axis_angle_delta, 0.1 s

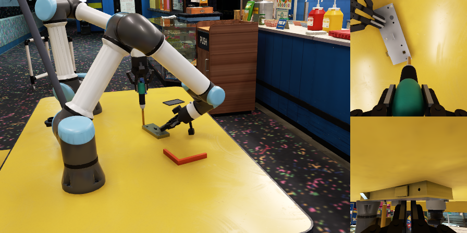R 422 -47 38, -76 37 -54, -44 -90 0, 6. L 334 61 214, 1 0 -100, -100 0 -1, 34. Camera 168 -1567 618, 19 93 -32, 98 -21 -3

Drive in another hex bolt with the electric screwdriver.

right position: 0.0 0.0 -0.4; rotation: -0.38 -0.92 0.01 0.5; gripper: 0.8
left position: 0.1 0.0 -0.3; rotation: -0.95 0.31 0.04 0.2; gripper: 2.4
